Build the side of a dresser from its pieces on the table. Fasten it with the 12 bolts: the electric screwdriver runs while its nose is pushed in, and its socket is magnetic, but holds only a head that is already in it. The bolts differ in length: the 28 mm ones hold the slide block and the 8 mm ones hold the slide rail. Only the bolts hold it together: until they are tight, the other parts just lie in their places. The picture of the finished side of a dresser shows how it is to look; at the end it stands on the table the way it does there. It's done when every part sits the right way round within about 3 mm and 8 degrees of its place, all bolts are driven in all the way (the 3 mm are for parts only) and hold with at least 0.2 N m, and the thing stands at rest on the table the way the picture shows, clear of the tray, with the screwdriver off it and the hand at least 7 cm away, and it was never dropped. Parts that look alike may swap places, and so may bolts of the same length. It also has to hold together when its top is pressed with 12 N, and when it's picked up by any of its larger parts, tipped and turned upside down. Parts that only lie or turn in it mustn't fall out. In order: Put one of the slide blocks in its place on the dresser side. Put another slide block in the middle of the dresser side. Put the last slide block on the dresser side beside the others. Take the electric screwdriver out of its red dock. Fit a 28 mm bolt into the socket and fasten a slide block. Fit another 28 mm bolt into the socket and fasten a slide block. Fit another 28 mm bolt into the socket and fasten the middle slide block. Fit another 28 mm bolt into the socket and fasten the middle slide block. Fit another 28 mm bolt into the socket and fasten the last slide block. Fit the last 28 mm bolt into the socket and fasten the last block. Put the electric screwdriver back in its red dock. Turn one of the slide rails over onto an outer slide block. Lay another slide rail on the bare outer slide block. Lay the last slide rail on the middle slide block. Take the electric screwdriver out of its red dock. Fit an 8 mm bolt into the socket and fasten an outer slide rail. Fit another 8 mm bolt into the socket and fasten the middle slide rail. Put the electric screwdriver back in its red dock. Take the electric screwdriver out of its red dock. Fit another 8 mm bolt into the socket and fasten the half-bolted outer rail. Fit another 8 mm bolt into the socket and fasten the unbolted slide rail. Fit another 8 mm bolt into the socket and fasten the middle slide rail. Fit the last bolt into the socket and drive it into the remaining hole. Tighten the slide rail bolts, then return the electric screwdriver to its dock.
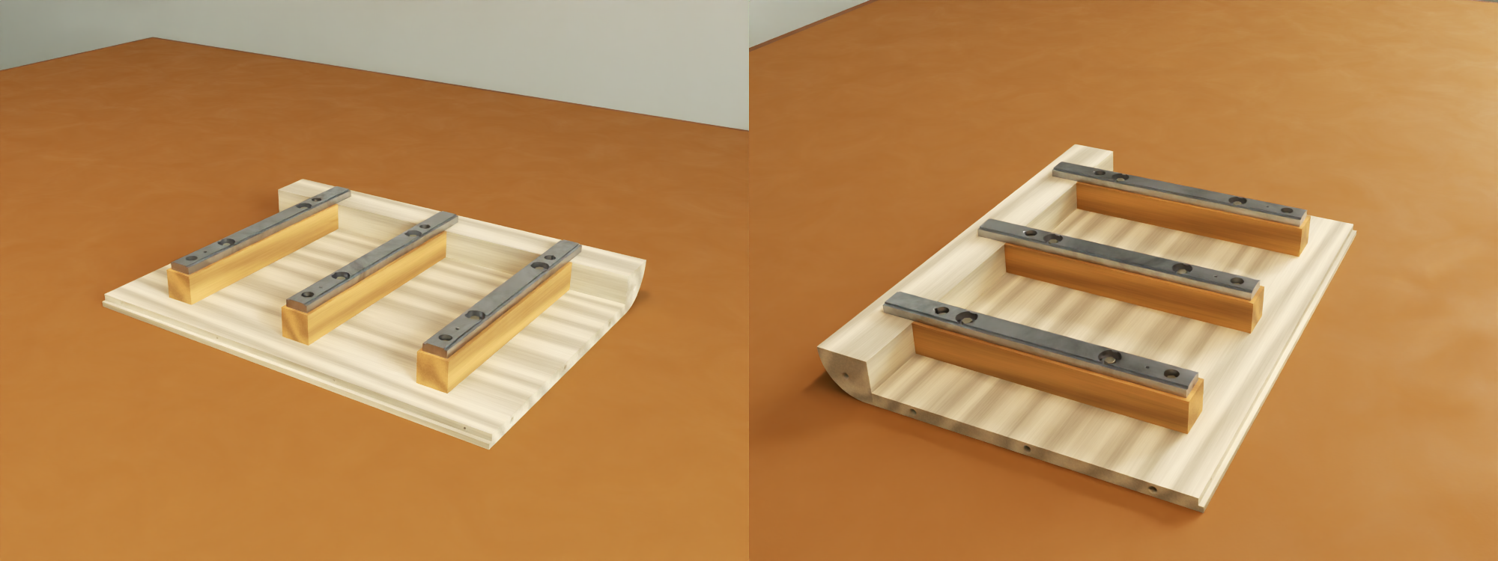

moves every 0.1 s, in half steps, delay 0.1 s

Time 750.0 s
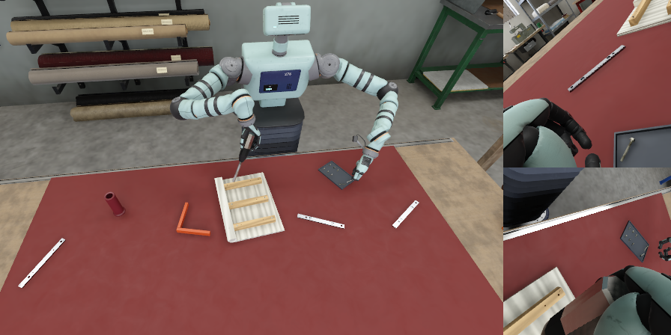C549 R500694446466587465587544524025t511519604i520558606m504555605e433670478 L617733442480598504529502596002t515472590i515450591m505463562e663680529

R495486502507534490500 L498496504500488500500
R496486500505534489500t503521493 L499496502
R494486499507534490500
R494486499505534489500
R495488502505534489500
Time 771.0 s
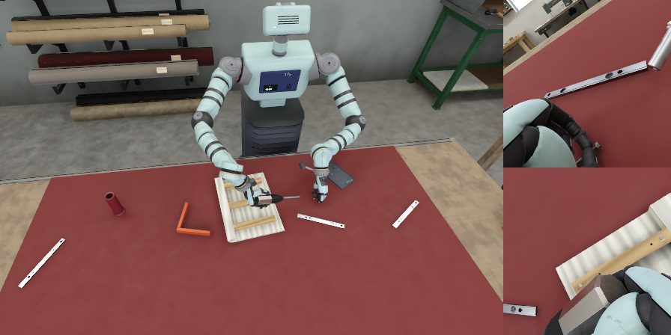C549 R521720401588539525475585454024t511519604i519558605m504554605e454680469 L575748422482598490463503593000t515465589i516455590m505462555e627706504

L499494502t503488493i503511493
hold
Lt503487492i503512492
Lt503487491
L501494503t503486491i503513491m500500499
L501492503t503486490
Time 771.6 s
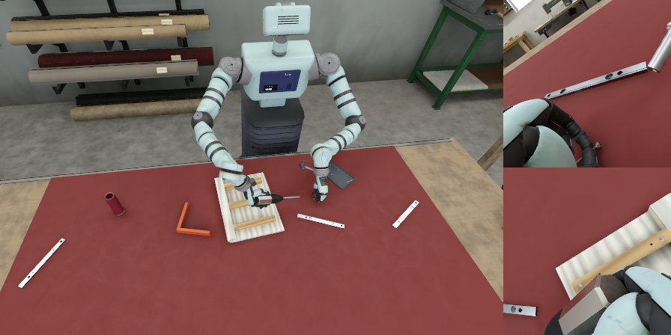C549 R521720401588539525475585454024t511519604i519558605m504554605e454680469 L575748422482598490464503593000t515465589i516455590m505462555e627706503

L501490503t503485490
L501486503t503485489i503513490m500500499
L503484503t503484489i503514490
L503484503
L501488503
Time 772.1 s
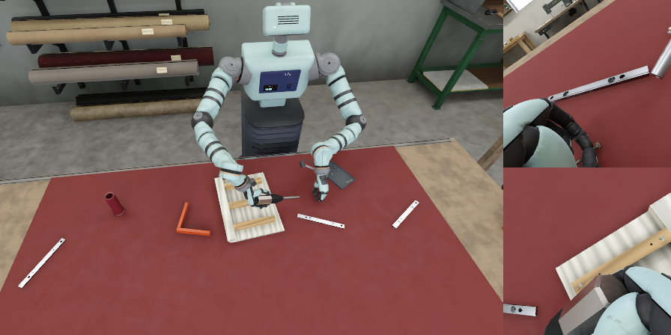C549 R521720401588539525475585454024t511519604i519558605m504554605e454680469 L576746422482598490464503593000t515465589i516455590m505462553e627706503

L501492503
hold
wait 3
Lt503484488
Rt504521494 Lt503485489i503513491
Rm500494497 L501498503498500504500t503487490i502511492
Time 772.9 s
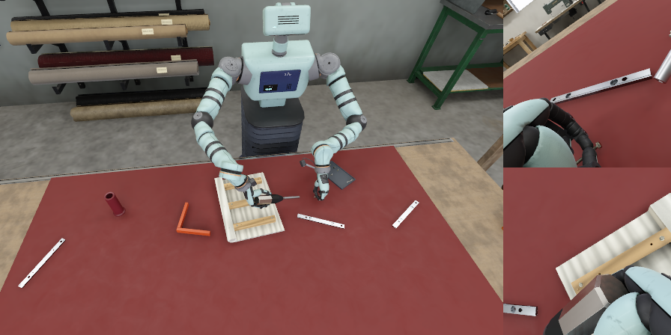C549 R521720401588539525475585454024t511519604i519558605m504554605e454680469 L576744422482598490464503593000t515465589i516455590m505462553e628705503

Rt504520494i498483494 L501498503497500507500t503488491i502510493
L501498503495500515500t503489492i502510494
R502496505m500494498 L501500503492500523500i501509494
R508498506498502499500 L503502503490502526500t502490493
R514502508t503519495 L503502503489502528500i501508495
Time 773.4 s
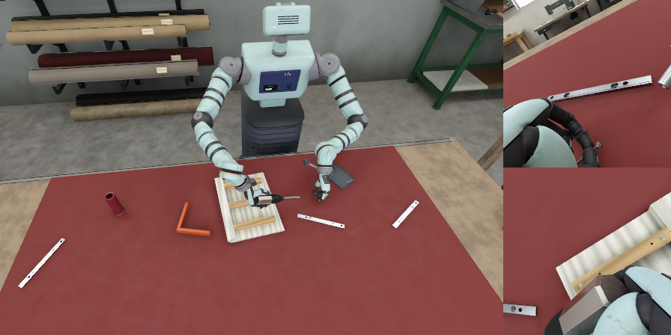C549 R522720402588539525475585454025t512519604i518558605m503554605e454680469 L575745422469594486463502593000t516465589i517455590m505462553e630707506

R525506513499504497500t502519495 L502504505491500529500
R533510519500504496500 L502504505492500527500
R535512520498504495500 L503502503493500521500
R532510517498506495500 L502498501494500513500
R523506513i499483495 L499498502497500507500i501507496
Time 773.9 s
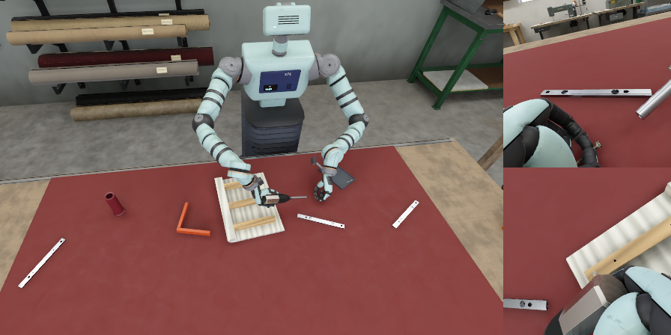C549 R530723405590537521476585453025t512519604i518558605m503554605e454683470 L576746422449584480464500593000t515465589i516455590m505462553e634711513

R516506509501502498500m501495498
Rt502519495
hold
hold
Rt502519495
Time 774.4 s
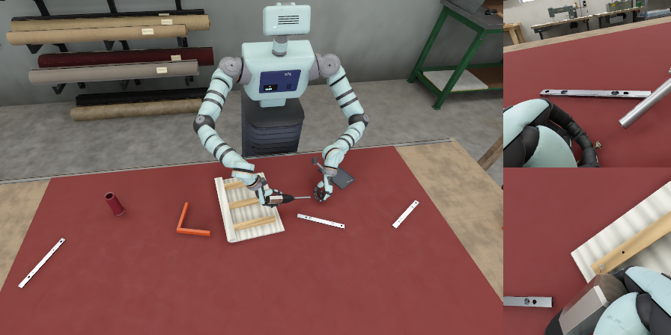C549 R533725406591536520476586454025t511519604i517558606m503554605e455685470 L575746422447582479464500593000t515465589i516455590m505462553e635711514

hold
hold
Rt502519495
hold
hold
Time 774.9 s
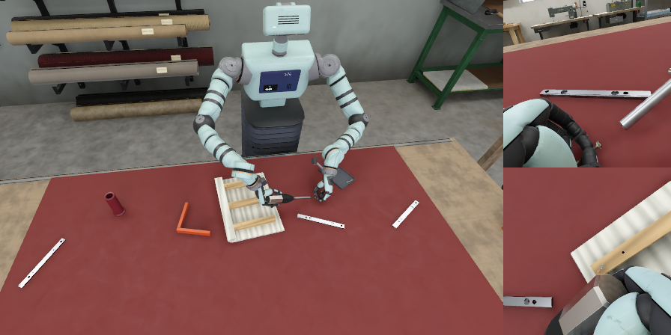C549 R532725406591536520476586454025t511519604i517558606m503554605e455685470 L575746422447582479464500593000t515465589i516455590m505462553e635711514

hold
hold
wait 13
R503496503
R505498504
R508500506
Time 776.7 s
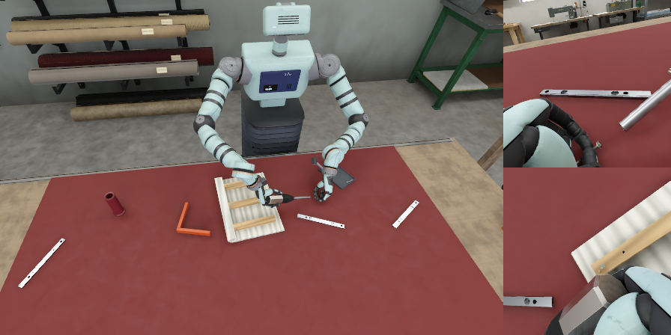C549 R533725406591536520476586454025t510519604i517558606m503554605e455685470 L575746422447582479464500593000t515465589i516455590m505462553e635711514

R511500509
R513502510
R514502508
R513502506i500483494
R511500505
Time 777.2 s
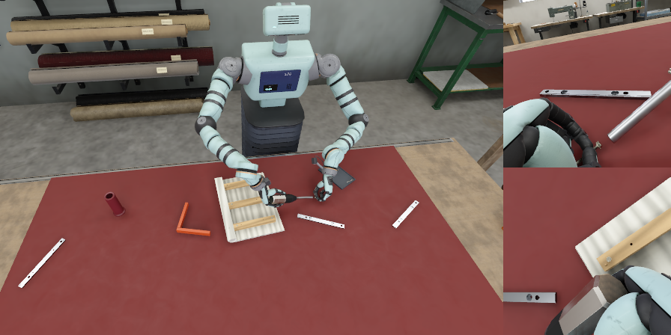C549 R536727407591536520476586454025t510519604i517558606m503554605e457686470 L575746422447582479464500593000t515465589i516455590m505462553e635711514

R506498505 L499494502i501506497
Ri499484495
L499498502
R498494504
Rt504519495
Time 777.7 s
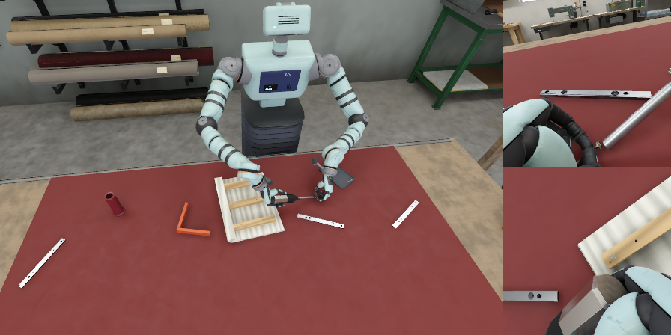C549 R538727407591536520476586454025t509519604i519557605m504554605e458686470 L575746422447582479464500593000t515465589i516455590m505462553e635711514

hold
Rt505519495
hold
Lt502490492
Rm500494498 L500494504
hold
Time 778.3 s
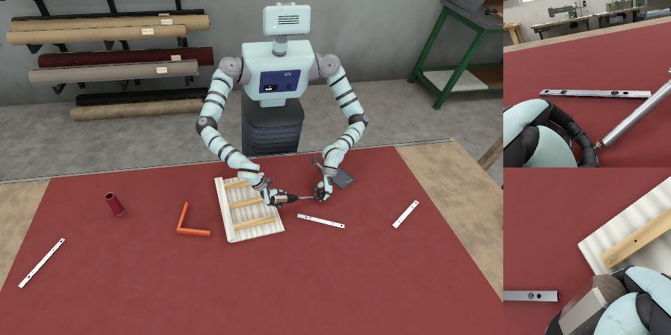C549 R537727407591536520476586454025t510519604i519557605m504554605e458686470 L575746422447582479464500593000t515465589i516455590m505462553e635711514

hold
hold
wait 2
Rt505519495
Lt503490492
hold
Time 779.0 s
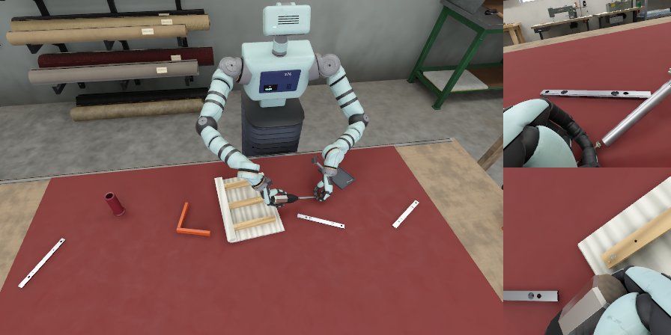C549 R538727407591536520476586454025t511519604i519558605m503554605e458686470 L575746422447582479464500593000t515465589i516455590m505462553e635711514

hold
hold
hold
hold
hold
hold
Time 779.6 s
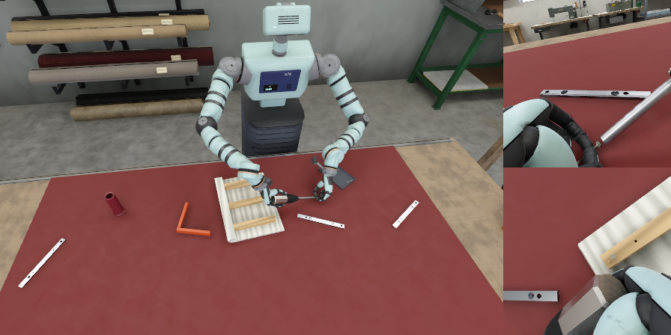C549 R538727407591536520476586454025t511519604i519558605m503554605e458686470 L575746422447582479464500593000t516465589i516455590m505462553e635711514

R499494502
R502496501
R505496502m500495499
R507498503
R506498505
R504498506 L499496502
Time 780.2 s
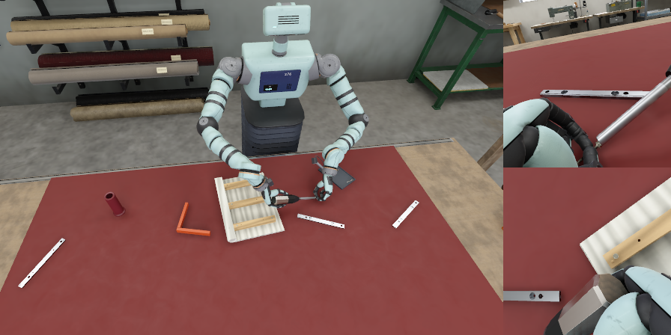C549 R539728407591536520476586454025t511519604i519558605m503554605e459687470 L575746422447582479464500593000t516465589i516455590m505462553e635711514

R506500507t503519495
R507500508
R507498508 Lt501489492
R507498508
R507498508
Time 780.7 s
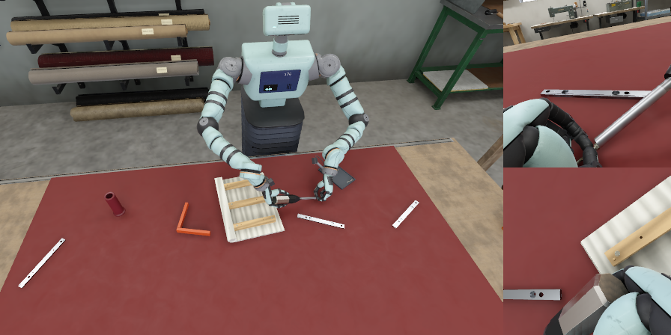C549 R539728408591536520476586454024t512519604i519558605m503553605e459687470 L576746422447582479463500593000t515465589i516455590m505462553e635711514

R508498506
R510500507
R510500507
R510500507
R512498508m501495498
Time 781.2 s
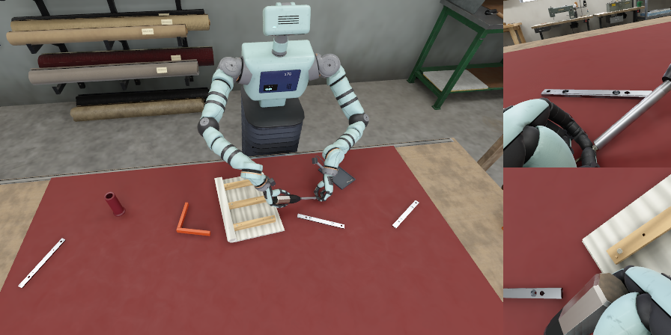C549 R540729408591536520476586454024t511519604i519558605m503553605e459687470 L576746422447582479463500593000t514465589i516455591m505462553e635711514

Lt503490492
R507498508t503519495 Lt504489493i502510496
R506498505 L496498500t501493498i502511494
L499498502t501493497
R498496504 L499496502t501492497i502511493
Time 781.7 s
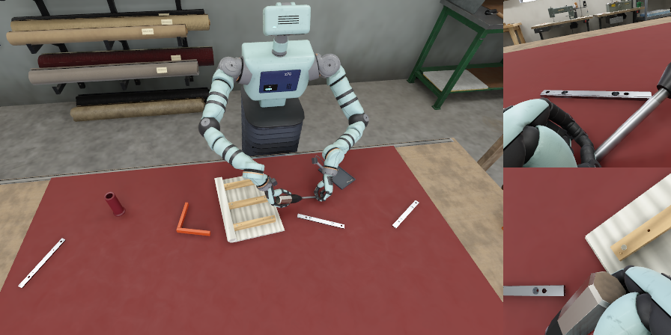C549 R542729409591536520476586454025t511519604i519558606m504554605e460688470 L576746422447582479464500593000t515463588i516455591m505462553e635711514

R498496504
Lt502491495
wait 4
Lt501495497i501506495m500500502
Lt500503500i499499499m500501506
Lt500508502i499494501m500500507
Lt500508502i498493501m500500505
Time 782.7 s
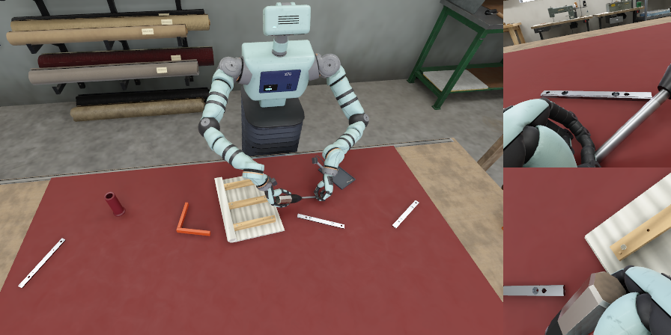C549 R542729409591536520476586454025t511519604i519558606m504554605e460688470 L576746422447582479464500593000t515464588i517455591m505463557e635711514

Lt500508503m500500504
L498498504t500507503
Rt504519495 Lt500507503
Ri497483494 Lm500500501
Lt499506503
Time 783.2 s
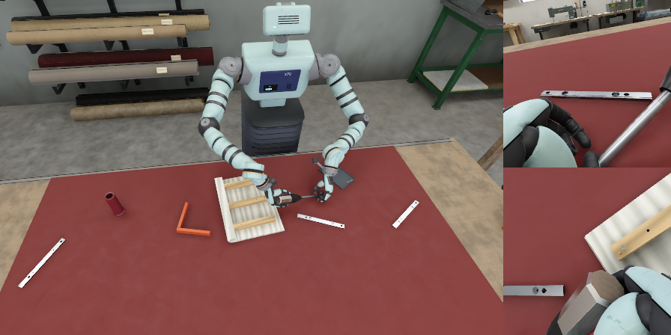C549 R542729409591536520476586454025t511519604i520558606m504554605e460688470 L576745422447582479464500593001t515470589i515449592m505463562e635711514

hold
hold
R497494501 Lt499505503
R493492501
R487490499
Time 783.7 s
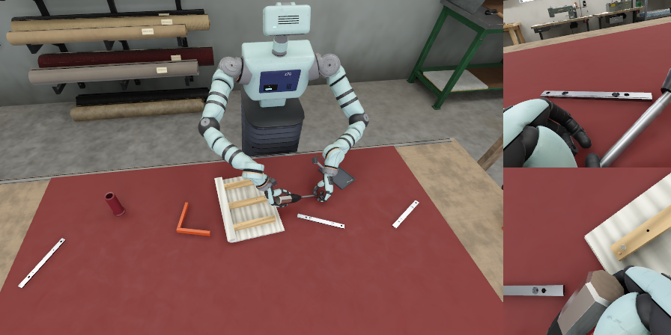C549 R542729409591536520477586454025t511519604i517558605m503554605e460688470 L576745422447582479464500593003t515472590i515449592m505463562e635711514

R481486494
R477482492
R476482494t502519495 Lt500498499
R480486495 Lt500496498
R486488496
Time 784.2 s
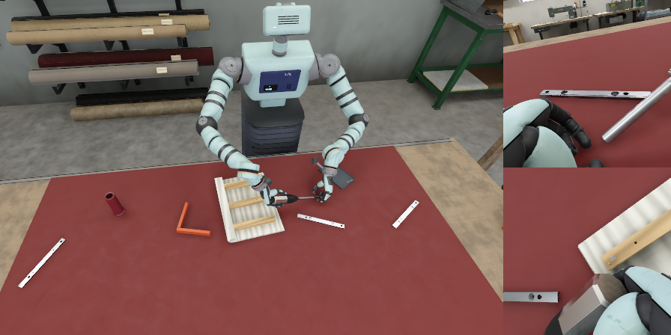C549 R537727407591536520476586454025t512519604i517558605m503554605e457686470 L575746422447582479464500593007t514476592i515449592m505463562e635711514

R492490499
hold
hold
Rt502519495
hold
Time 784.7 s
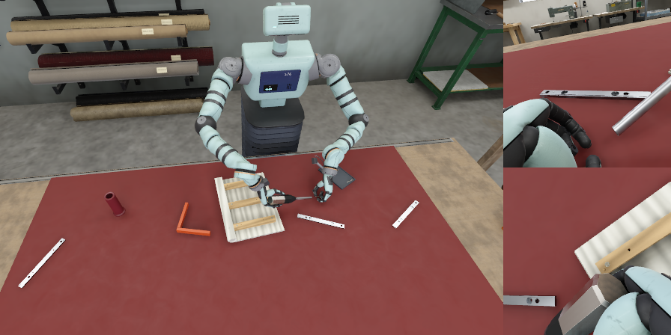C549 R535726406591536520476586454025t511519604i517558605m503554605e457685470 L575746422447582479464500593004t514472591i515449592m505463562e635711514

R499496502
Rt502519495
hold
hold
Rt502519495
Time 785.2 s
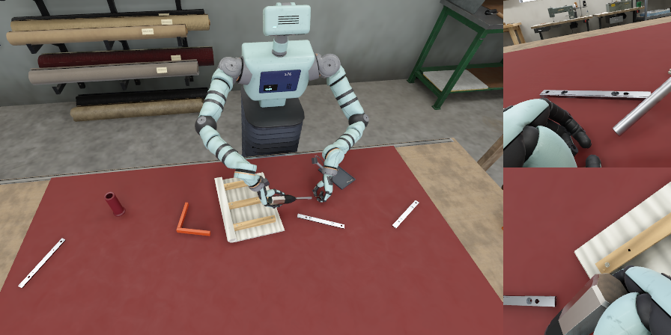C549 R535726406591536520476586454025t511519604i517558605m503554605e457686470 L575746422447582479464500593004t514472591i515449592m505463562e635711514

hold
hold
Rt502519495
hold
hold
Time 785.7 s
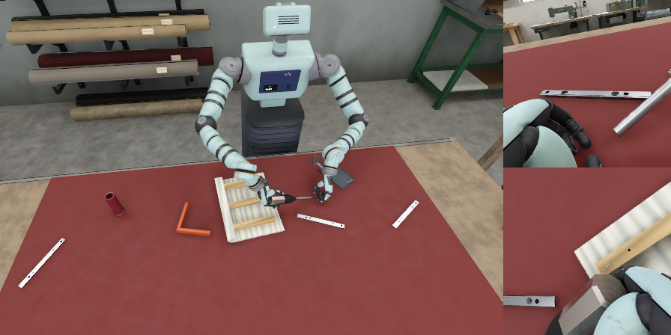C549 R535726406591536520476586454025t510519604i517558605m503554605e457686470 L575746422447582479464500593004t514472591i515449592m505463562e635711514

Ri500483495
hold
hold
hold
hold
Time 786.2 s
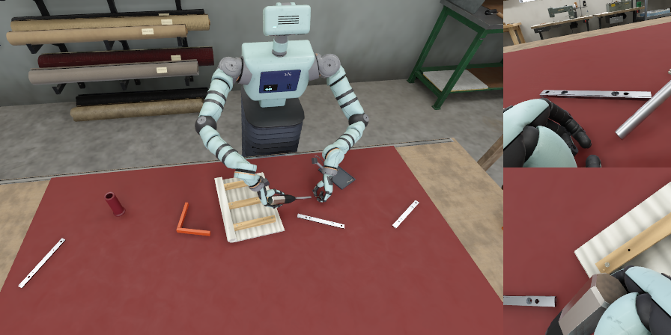C549 R535726406591536520476586454025t510519604i518558606m504554605e457686470 L575746422447582479464500593004t514472591i515449592m505463562e635711514

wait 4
Rt504519495 Li500501500
R497492503 Lt500499499i500502499
R491490500 Lt501495497i501506497m500500498
R479486497 Lt502491495i502509495m500500497
R469482495 L501494503t500501501i500498501m500500501
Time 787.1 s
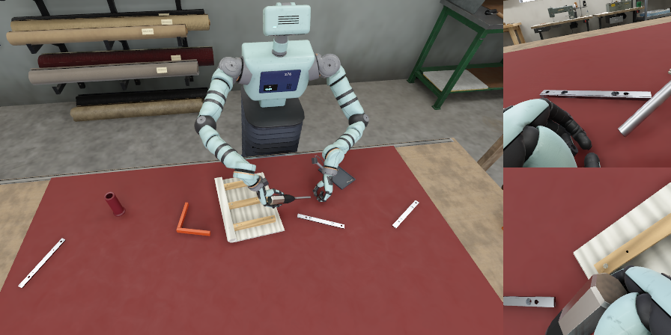C549 R533725405591536520476586454025t510519604i518558606m504554605e456685470 L575746422447582479464500593000t515470589i516453590m505463561e635711514

R456476491499502497500 L501486503i499495503m500500502
R448472488t504519495 L503478503501500498500t499505503
R455474488499502497500 L504472506502500490500
R468480492m500494498 L507466510506500483500
R482488496 L511466514511500476500
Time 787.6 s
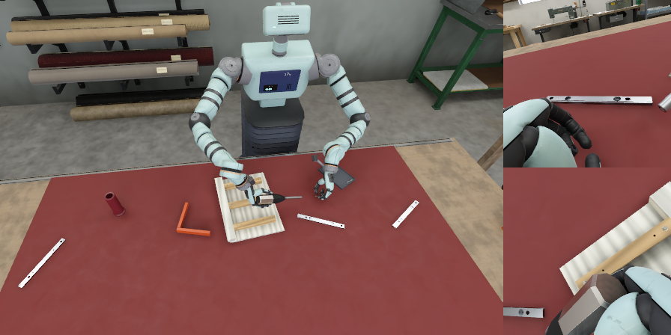C549 R521720402592534519477586454025t510519604i518558606m504554605e450683471 L577741423453586481463501593002t515472591i515450592m505463562e636708512

L514468517513500471500
R501494503 L516468518512500468500
Rt504519495 L515468516512500468500
R500494504 L510474511511500476500
L505484509507500484500
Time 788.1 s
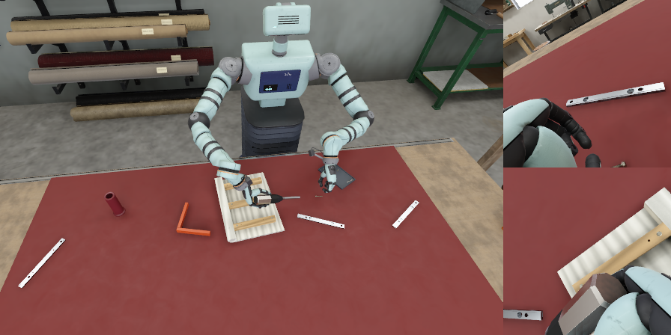C549 R521719401592534519477586454025t510519604i518558606m503554605e450683471 L581734426476596490464501593003t514472591i515450592m505463562e636702507

L504490506504500491500
hold
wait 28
Ri499483494
hold
hold
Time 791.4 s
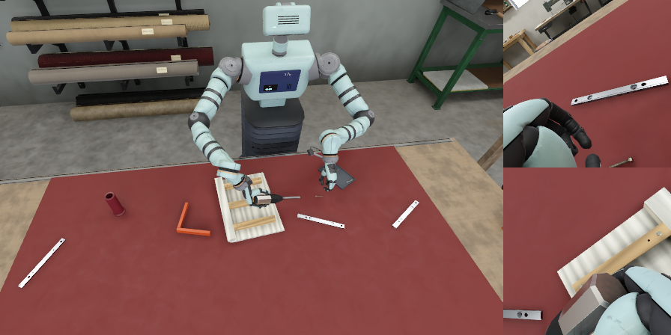C549 R521719401592535519477586454025t511519604i518558606m503554605e450683471 L582733427481598492464500593003t514472591i515450592m505463562e636700505

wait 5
Rt504519495
hold
hold
hold
hold
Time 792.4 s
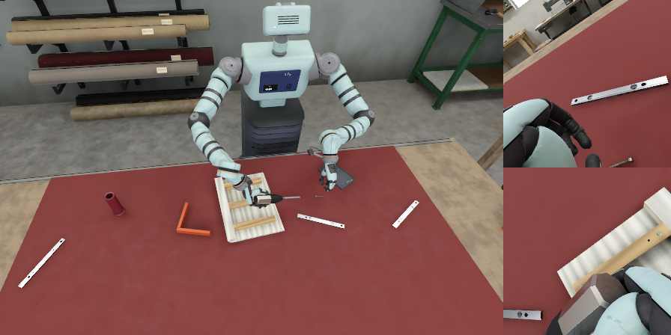C549 R521719401592535519477586454025t511519604i519558605m503554605e450683471 L582733427481598492464500593003t514472591i515450592m505463562e636700505

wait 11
R501492503
R503480503502502501500 L501498503500504500500
R503468503505506504500 L504500502498510499500
R500460504511508509500 L510500502498516499500
R498460504517510510500 L515500505498524499500
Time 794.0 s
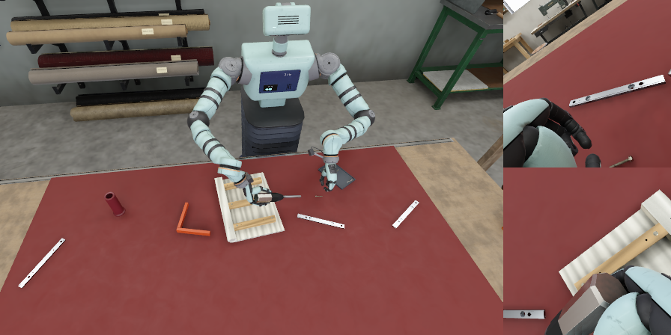C549 R521716401592536517474586457025t511519604i519558605m503554605e450680471 L582734427481598493469501595003t514472591i515450592m505463562e636700506

R501472503522514510500 L515500505498528499500
R503488503523514508500 L514500504497528501500
R504510506522512505500 L512500503497526501500
R504524506518512504500 L508500501498520499500
R502526505514508502500 L504498502500510500500
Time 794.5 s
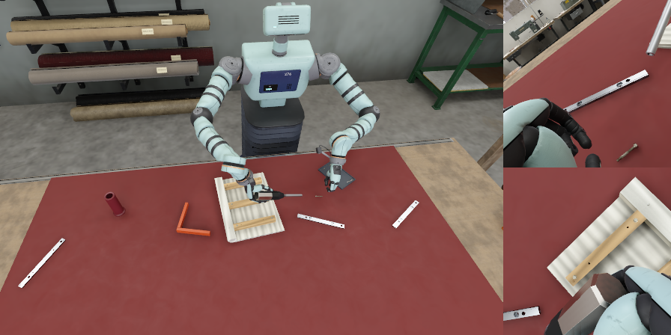C549 R521714402591540514463591479025t511519604i519558605m503554605e454674468 L586735427480598496493503600003t514472591i515450592m505463562e642698509

R499520502508504501500 L501498503500504500500
R498510504
L499496502
hold
hold
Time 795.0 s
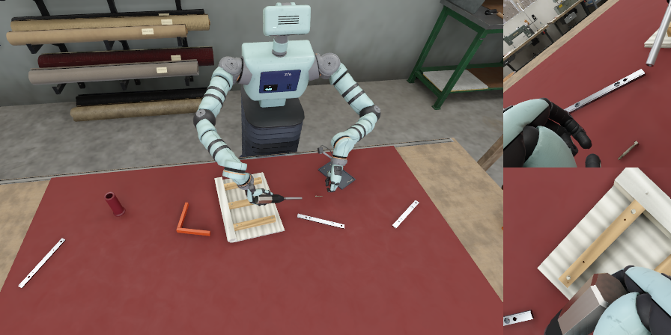C549 R522718402591540513462591485025t511519604i519558605m503554605e457676467 L586735427480598497496503600003t514472591i515450592m505463562e643698510

hold
hold
hold
Rt502519495
hold
hold
hold
Rt503519495
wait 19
L499500502
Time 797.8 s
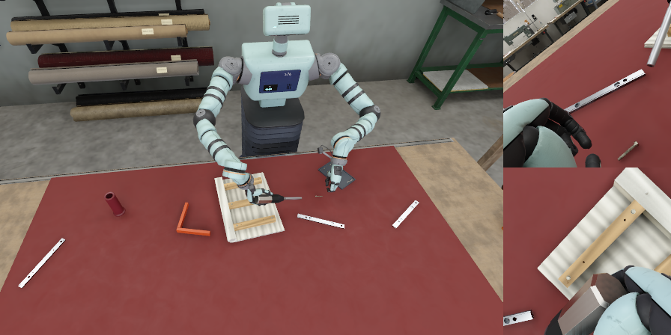C549 R521718402591540513462591485025t511519604i519558605m503554605e457676467 L586735427480598497496503600003t514472591i515450592m505463562e643698510

L496506500
L486514498
L478522495
R499494502501500498500 L475528493499498502500
L475530493e474516488
